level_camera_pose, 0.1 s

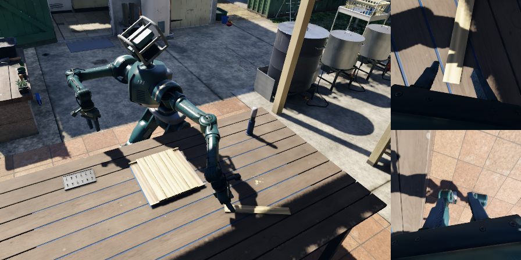R -512 1008 1279, 13 99 -8, -85 15 50, 47. L 231 1055 828, 50 87 -2, -2 0 -100, 66. Base. Camera 1104, 4 61 79, 100 -6 0
R372752570513599492415515550047 L558764457550587498498500400066 B500500500

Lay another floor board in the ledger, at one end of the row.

L558765457
